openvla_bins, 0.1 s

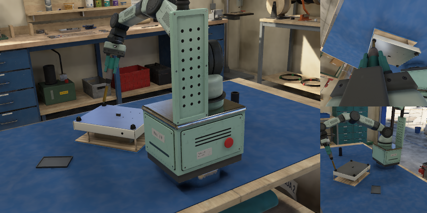R -226 -165 1581, -20 98 -1, 98 20 5, 30. Camera 608, -5 -94 -34

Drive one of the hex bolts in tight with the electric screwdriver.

128 128 128 128 128 128 0
